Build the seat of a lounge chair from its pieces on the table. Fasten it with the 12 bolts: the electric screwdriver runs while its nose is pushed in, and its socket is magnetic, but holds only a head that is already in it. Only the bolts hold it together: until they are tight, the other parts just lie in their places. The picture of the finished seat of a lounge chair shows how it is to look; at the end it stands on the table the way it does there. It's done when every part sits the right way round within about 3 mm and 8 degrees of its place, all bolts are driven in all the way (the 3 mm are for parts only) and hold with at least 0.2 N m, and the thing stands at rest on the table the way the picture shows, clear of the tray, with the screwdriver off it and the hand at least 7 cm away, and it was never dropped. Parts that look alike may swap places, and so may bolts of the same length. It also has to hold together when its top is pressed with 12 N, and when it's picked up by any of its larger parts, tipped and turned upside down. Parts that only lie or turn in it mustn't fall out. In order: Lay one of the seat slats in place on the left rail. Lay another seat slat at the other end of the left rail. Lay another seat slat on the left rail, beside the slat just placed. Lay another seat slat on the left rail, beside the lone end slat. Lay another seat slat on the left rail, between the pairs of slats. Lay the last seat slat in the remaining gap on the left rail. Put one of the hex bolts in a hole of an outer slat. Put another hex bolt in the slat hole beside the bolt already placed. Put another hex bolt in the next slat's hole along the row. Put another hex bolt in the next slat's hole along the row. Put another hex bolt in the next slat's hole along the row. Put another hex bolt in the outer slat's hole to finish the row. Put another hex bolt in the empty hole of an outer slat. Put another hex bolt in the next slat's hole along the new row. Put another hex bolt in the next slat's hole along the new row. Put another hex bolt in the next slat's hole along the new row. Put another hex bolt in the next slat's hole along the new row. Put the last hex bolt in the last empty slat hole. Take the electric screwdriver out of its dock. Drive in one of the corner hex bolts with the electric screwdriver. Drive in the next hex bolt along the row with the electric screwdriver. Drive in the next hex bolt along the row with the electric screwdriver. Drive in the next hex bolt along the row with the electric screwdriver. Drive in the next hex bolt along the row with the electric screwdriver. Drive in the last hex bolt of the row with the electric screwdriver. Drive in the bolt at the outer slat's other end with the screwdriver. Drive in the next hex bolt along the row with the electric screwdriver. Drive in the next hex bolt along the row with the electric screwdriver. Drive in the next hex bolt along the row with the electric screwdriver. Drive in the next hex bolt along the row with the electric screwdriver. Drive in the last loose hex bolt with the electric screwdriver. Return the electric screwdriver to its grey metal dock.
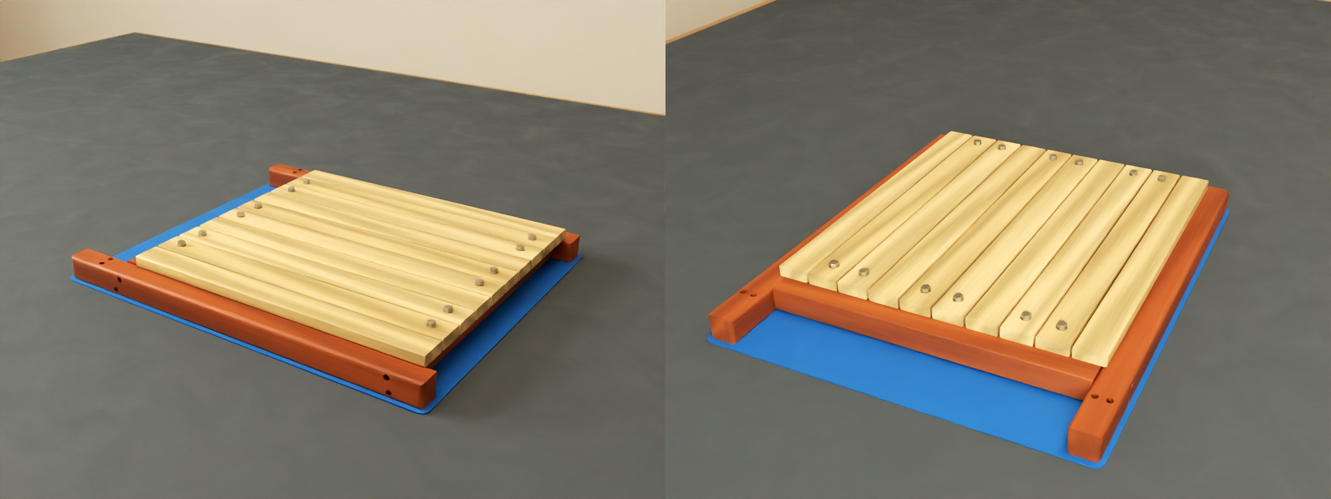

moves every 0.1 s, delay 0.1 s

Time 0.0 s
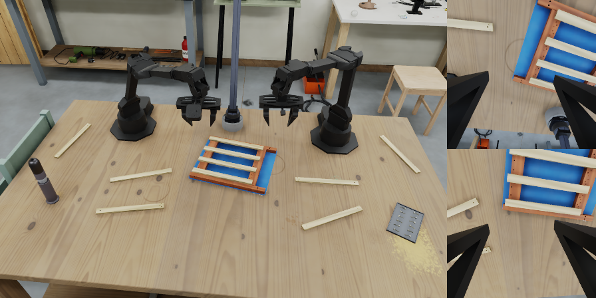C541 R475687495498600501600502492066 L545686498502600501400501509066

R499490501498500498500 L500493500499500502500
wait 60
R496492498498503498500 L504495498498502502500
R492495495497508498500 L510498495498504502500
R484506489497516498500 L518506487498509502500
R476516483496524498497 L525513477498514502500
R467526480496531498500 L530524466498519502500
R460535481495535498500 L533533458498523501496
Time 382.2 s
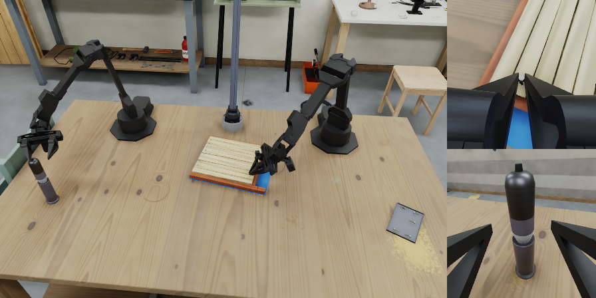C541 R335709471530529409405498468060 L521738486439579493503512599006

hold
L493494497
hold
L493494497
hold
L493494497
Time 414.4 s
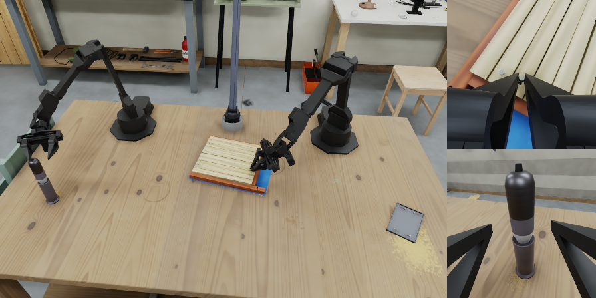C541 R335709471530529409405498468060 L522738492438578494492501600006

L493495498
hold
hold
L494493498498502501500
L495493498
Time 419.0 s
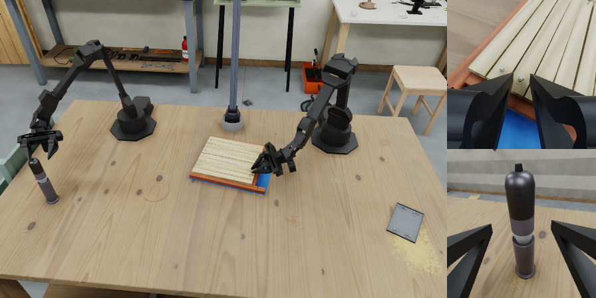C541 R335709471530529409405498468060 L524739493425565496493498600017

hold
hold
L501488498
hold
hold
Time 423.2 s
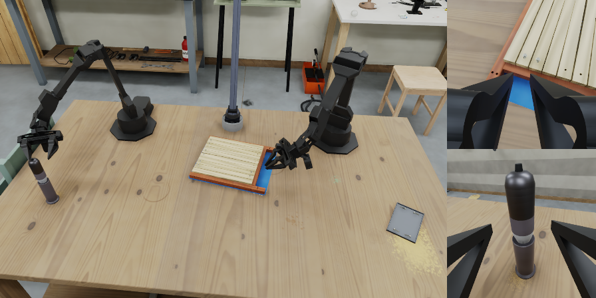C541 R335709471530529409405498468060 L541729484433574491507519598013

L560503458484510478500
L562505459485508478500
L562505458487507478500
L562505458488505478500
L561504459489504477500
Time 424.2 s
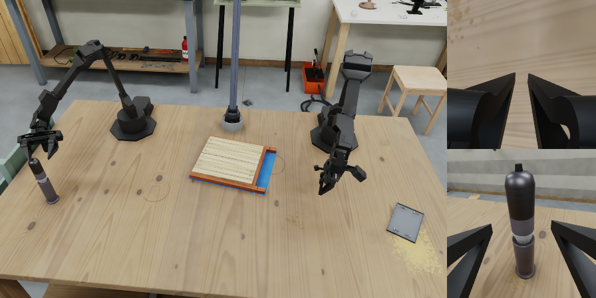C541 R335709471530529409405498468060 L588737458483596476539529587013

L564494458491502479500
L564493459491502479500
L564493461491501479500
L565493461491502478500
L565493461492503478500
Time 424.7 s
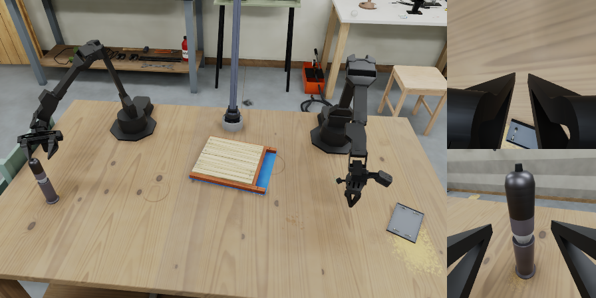C541 R335709471530529409405498468060 L615738443513594468550522584013

L567493460493503478500
L566494460494503479500
L561496461494503481500
L552497463495503484500
L539498468496502488500
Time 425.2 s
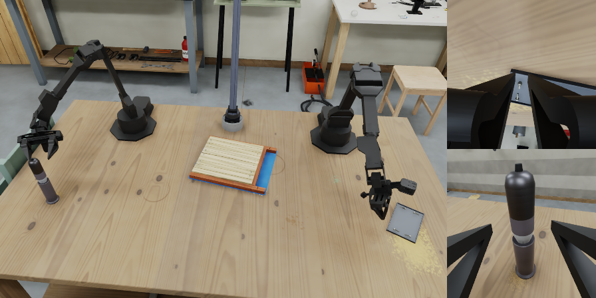C541 R335709471530529409405498468060 L640739431536585463559510580013

L526497475497502492500
L514495482
hold
hold
hold
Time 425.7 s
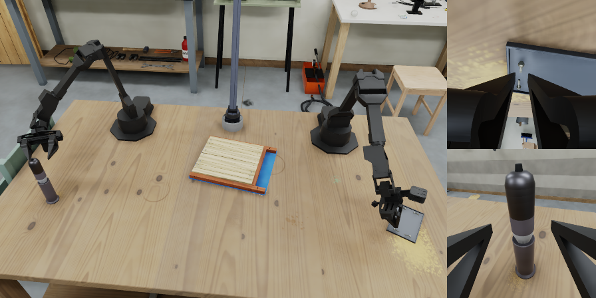C541 R335709471530529409405498468060 L646741426541583462560507579013

L503490493
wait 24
L502492494
L499498497498501499500
L498502498499501499500
L496506500
L496507500
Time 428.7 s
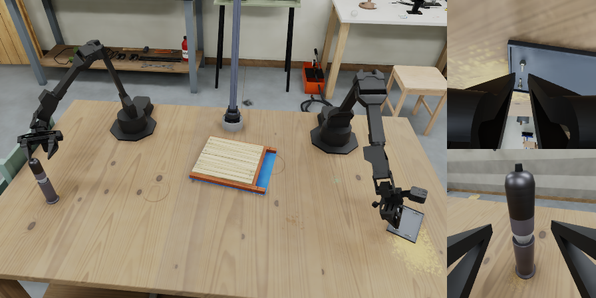C541 R335709471530529409405498468060 L646742426541582461561507579013

L496506499
L497504499
L497502499
hold
hold
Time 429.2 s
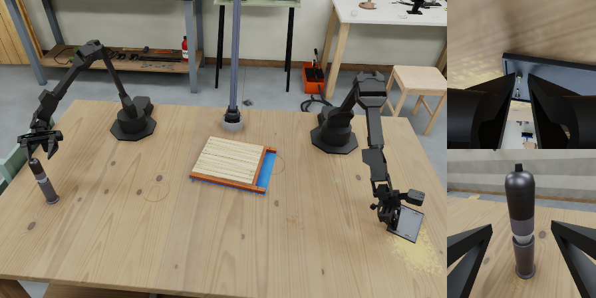C541 R335709471530529409405498468060 L645745426542582461561506579013

hold
L497499498499500500487
hold
hold
hold
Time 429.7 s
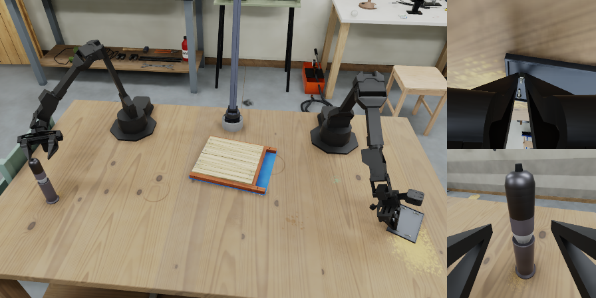C541 R335709471530529409405498468060 L645745426542582461561507579006

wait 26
L499497499
L500487495497500500500
L500476492495500500500
L497470496
L491466502496500502500
L479462509495500505500
L466464517496499508500
L452468524496499512500
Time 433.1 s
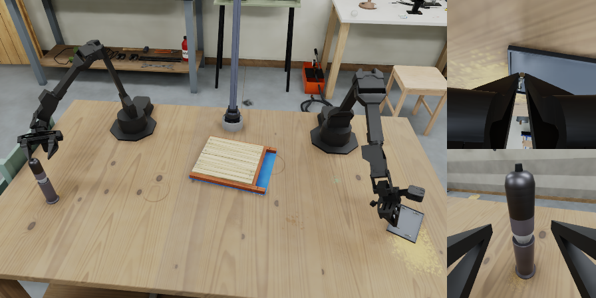C541 R335709471530529409405498468060 L643739428540583460560509580006

L443471527496498516500
L437475529497498518500
L435478530498497519500
L434481531499497520500
L434483532500497520500
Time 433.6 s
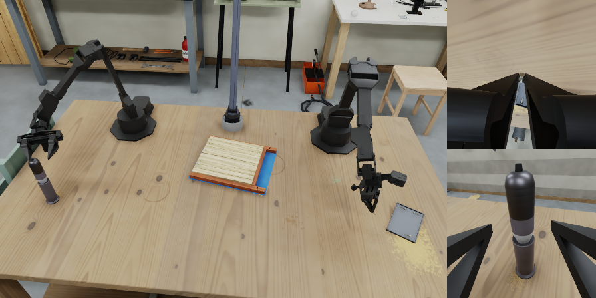C541 R335709471530529409405498468060 L621733439523589461554522582006

L435484533501498521500
L436485535502498521500
L436486537503498521500
L436486539503498521500
L436486541504498521500
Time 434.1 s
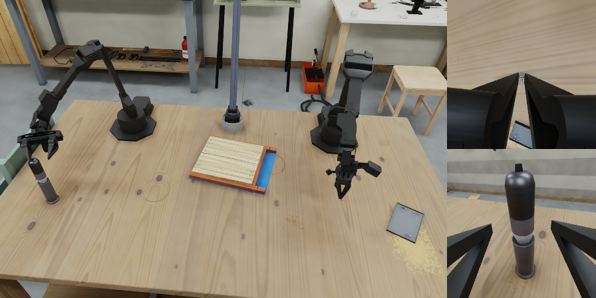C541 R335709471530529409405498468060 L596731453500594466544531584006

L437486542505498522500
L439485543506498522500
L440484543506498522500
L441483545507498521500
L441483546508498521500
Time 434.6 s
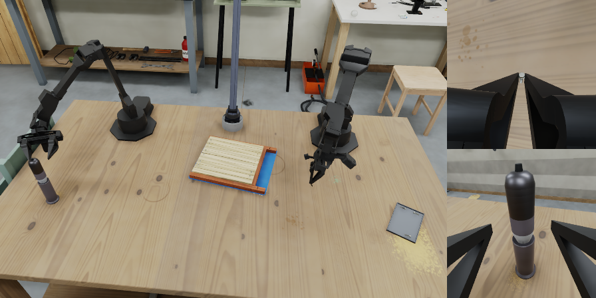C541 R335709471530529409405498468060 L572729470475593475533533589006

L441483548510497521500
L442485549511496521500
L444490550513495521500
L447496550514494519500
L450502548515492517500
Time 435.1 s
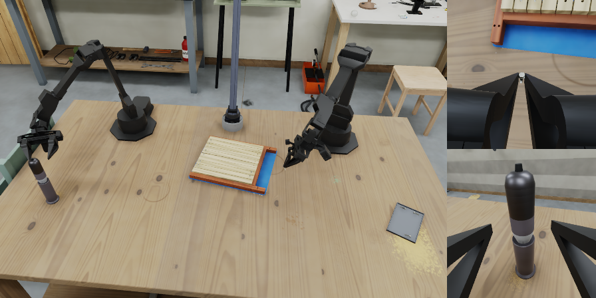C541 R335709471530529409405498468060 L552726487454588487522526594006

L452506544516491514500
L459512535514492510500
L466513524511493507500
L475510512507495505500
L481506503
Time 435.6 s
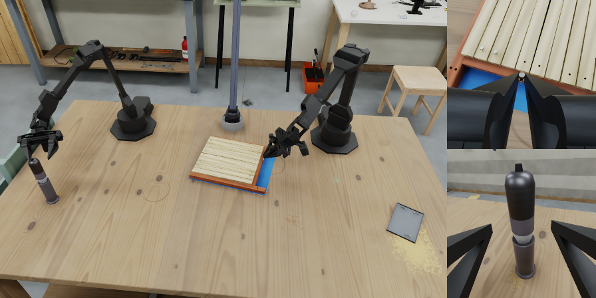C541 R335709471530529409405498468060 L533731503440580498509509599006

L486502499
L488498497
L489496497498500503500
hold
hold
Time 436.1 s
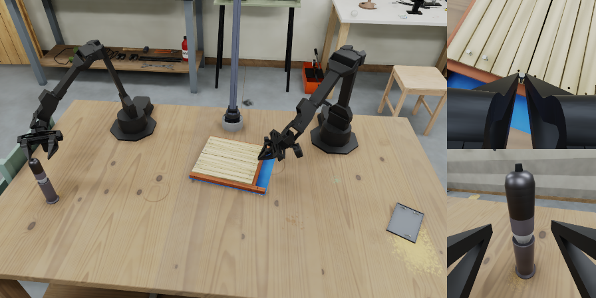C541 R335709471530529409405498468060 L530734504439579499507506600006

L493493498
hold
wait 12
L492495498
L490498498
L487500497
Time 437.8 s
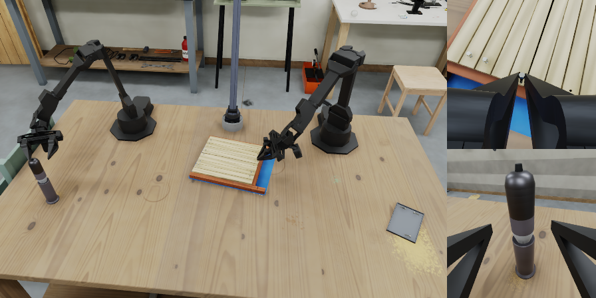C541 R335709471530529409405498468060 L530735504439579499507506600006

L486501497
L485500497
L486499497
L488498497
L491497497
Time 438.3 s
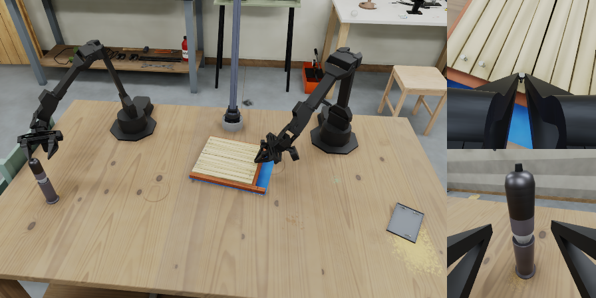C541 R335709471530529409405498468060 L527738503439579499507507600006

L493496497
L493495497
L493496497
hold
L493496497
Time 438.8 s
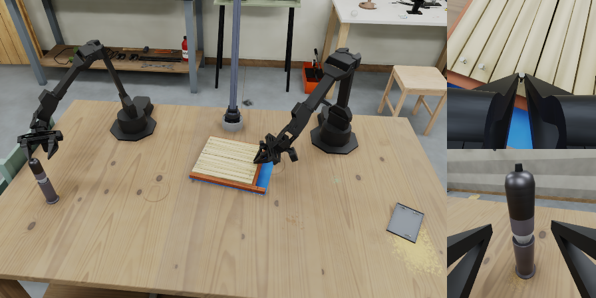C541 R335709471530529409405498468060 L526738503438579499507507600006

hold
hold
L493493496
hold
L493494497498501501500
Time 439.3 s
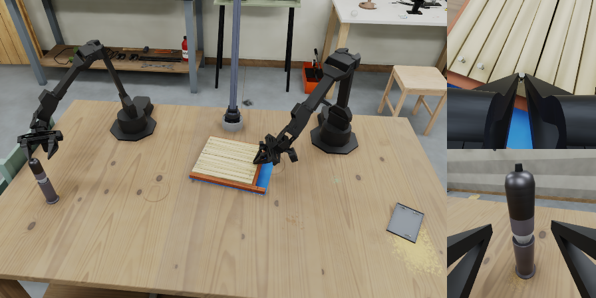C541 R335709471530529409405498468060 L526739503439579499507506600006

L494494497498502501500
L494494497498502501500
L495495498498502501500
hold
L496495498
hold
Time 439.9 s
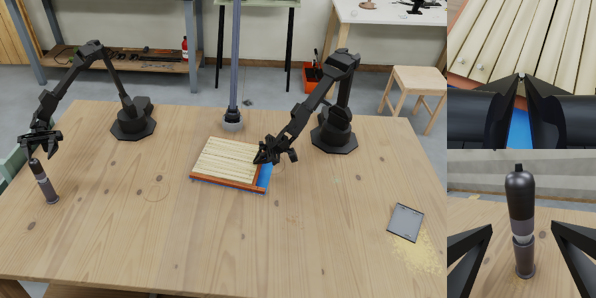C541 R335709471530529409405498468060 L526739503439579499509507599006

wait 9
L497496498499501502500
L499498499500500503500
L501500499502499506500
L502501500503499510500
L502501501503498513500
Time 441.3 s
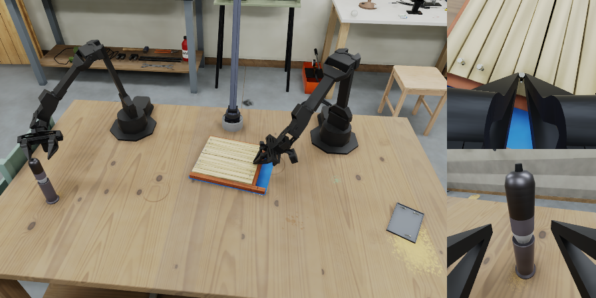C541 R335709471530529409405498468060 L526739503436577501510508599006

L502500501503498515500
L501500500503497514500
L500500499503497510500
L500500499
L500500499
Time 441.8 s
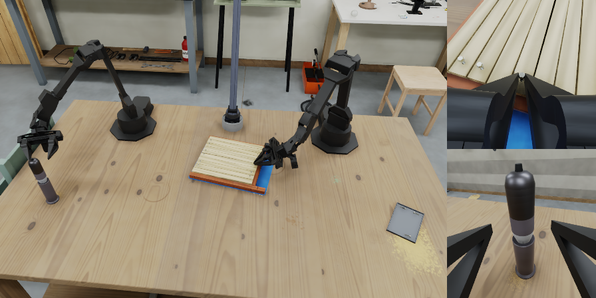C541 R335709471530529409405498468060 L527740504425566502508507599006

L501500499501499502515
L501500499500499501507
hold
hold
hold
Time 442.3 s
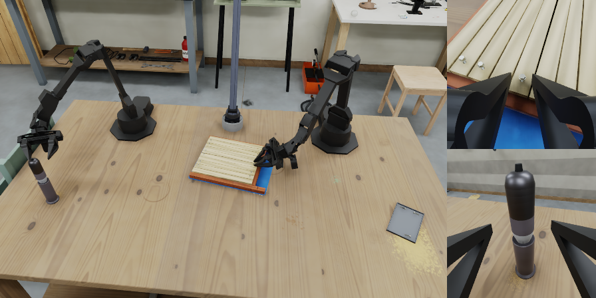C541 R335709471530529409405498468060 L527740504424565501507506600021

hold
hold
hold
L501498499
L501494499499500501500
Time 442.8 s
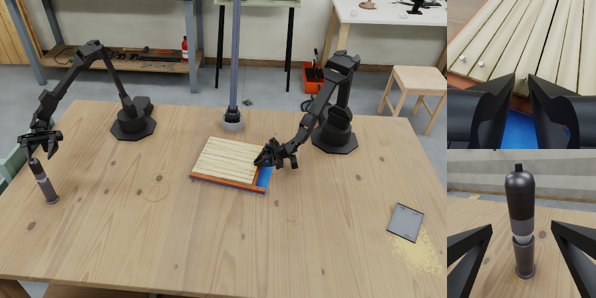C541 R335709471530529409405498468060 L527740504424565501507506600013

L502489498499500501504
L505485498
L507482497
L506481497498499502500
L505484497
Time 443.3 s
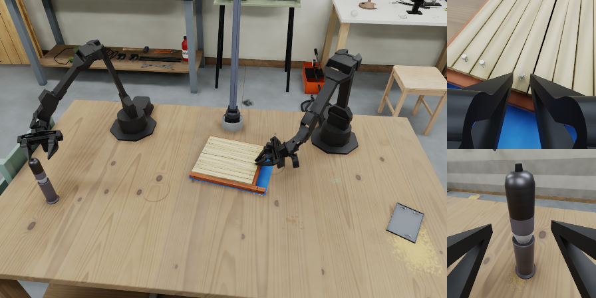C541 R335709471530529409405498468060 L528739504425566502507506600017

hold
hold
hold
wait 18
L500488497
L502485497
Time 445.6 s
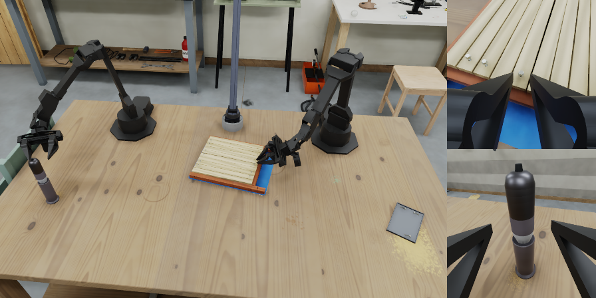C541 R335709471530529409405498468060 L530737504425566501507506600017

L508480497497500502500
L516474498494501501500
L529472496490504499500
L542472492485506496500
L554479486483508492500
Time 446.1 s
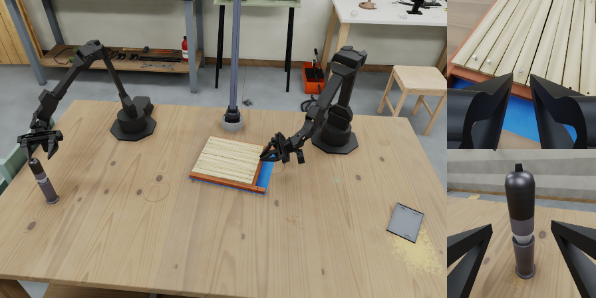C541 R335709471530529409405498468060 L535732504425567500510512599017

L561488480481509487496
L565495474482509483500
L566498468482509480500
L567503466485507478500
L567507464487506477500
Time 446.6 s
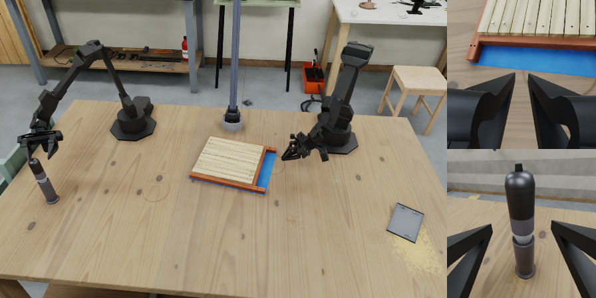C541 R335709471530529409405498468060 L560730496441580492526529592013

L567507462489504476500
L567506461490503476500
L567505461491502476500
L568505462491502476500
L568504462492501477500
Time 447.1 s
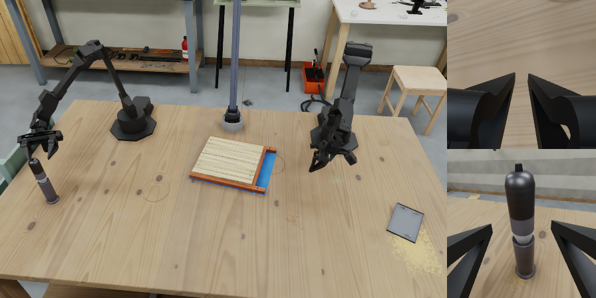C541 R335709471530529409405498468060 L587735484469594485541528587013

L569503462492501477500
L569501461493500477500
L569499461493500477500
L569497461494501478500
L570496461494501478500
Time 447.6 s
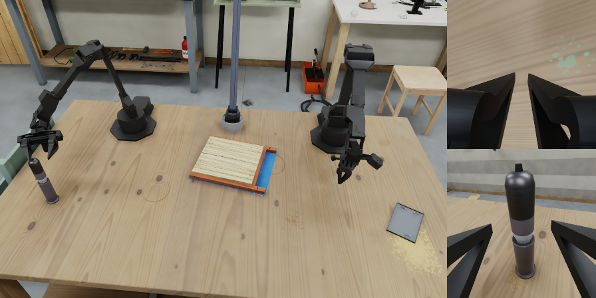C541 R335709471530529409405498468060 L613738472500598479550519585013

L570494462495501479500
L569493464495501479500
L569492465496502479500
L569492465497502479500
L569492464497502480500
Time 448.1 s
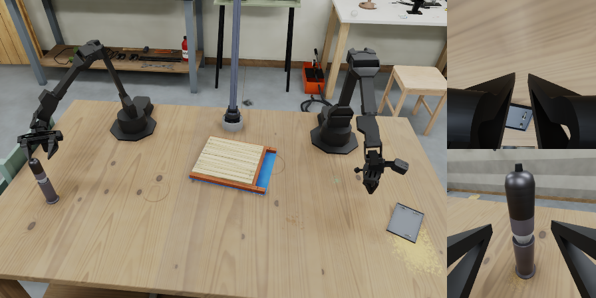C541 R335709471530529409405498468060 L637739461524594476555507583013

L569493463498502481500
L564494462498501483500
L558497463498501485500
L546498467498501488500
L533498472498501492500
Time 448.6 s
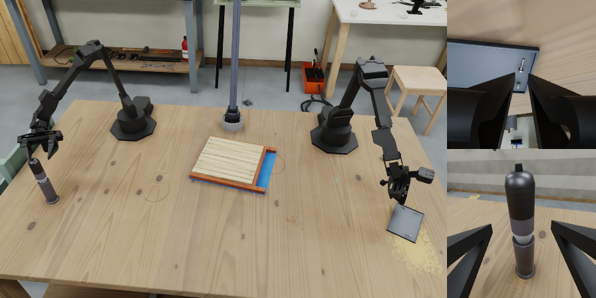C541 R335709471530529409405498468060 L663739450545586475557493582013

L521496479498500495500
hold
hold
hold
L504492494
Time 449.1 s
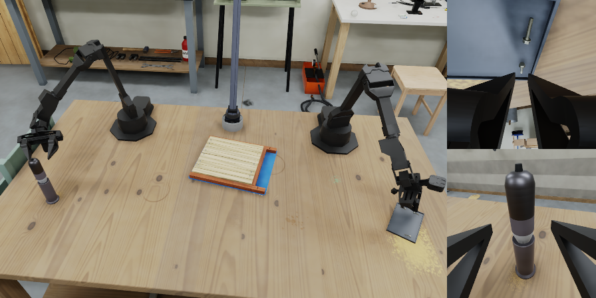C541 R335709471530529409405498468060 L670741444551583476557489581013

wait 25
L501496496498500499500
L498500498499500499500
L497505498
L496508498500501500500
L496508498
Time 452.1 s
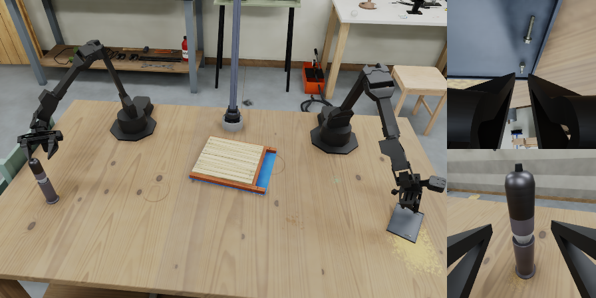C541 R335709471530529409405498468060 L671742444551582476556489582013

L498506497
L499503497
L499501497
hold
L500500498499500500487
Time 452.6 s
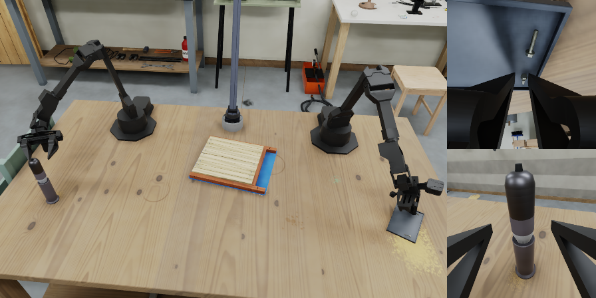C541 R335709471530529409405498468060 L670745443551583476557488581013

hold
L499500497
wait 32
L500492496498500500500
L501480493496500499500
L499474496
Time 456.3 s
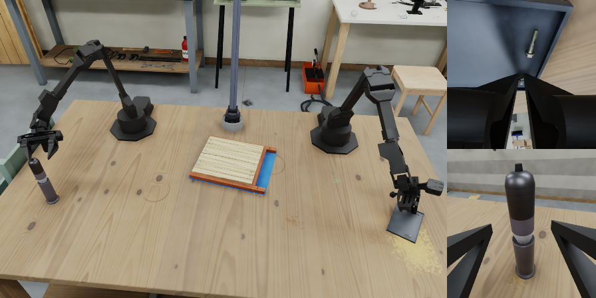C541 R335709471530529409405498468060 L670745443551583476557488581006

L494470502496501500500
L484467508495501502500
L471469517495501504500
L458472522495500508500
L448474525494499511500
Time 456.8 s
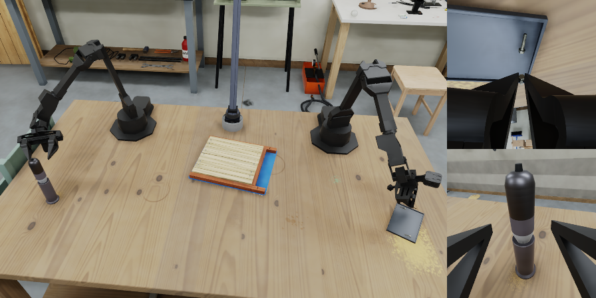C541 R335709471530529409405498468060 L666739447549584475557491582006

L441478527493498514500
L437482527493498515500
L433485527494498517500
L431487526495498518500
L431488526496498519500
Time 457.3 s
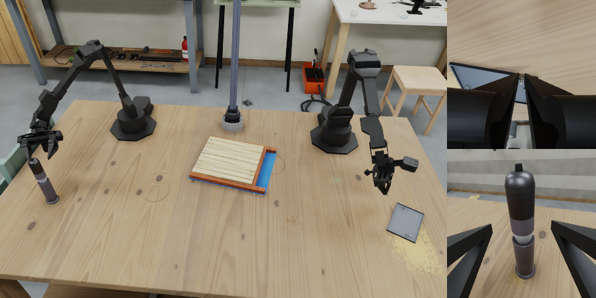C541 R335709471530529409405498468060 L640734459530591471555508583006

L431489527496497520500
L432490528497497520500
L432491530499498521500
L432490531500499521500
L433489532501499522500
